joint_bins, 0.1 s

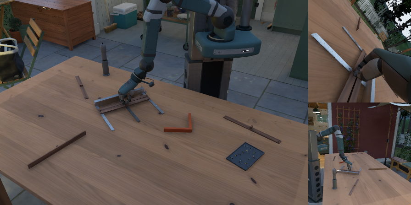R joints 80 59 113 -32 -15, 154 -513 29, -14 -10 -99, 37 -93 4, 0, tips 16 38 124, 16 56 126, 6 45 62. Torso joints 711. Base. Camera 1445 -498 880, -83 9 -55, 11 99 -1

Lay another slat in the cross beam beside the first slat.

128 128 128 128 128 1 128 126 128 128 130 128 128 128 128 128 128 128 128
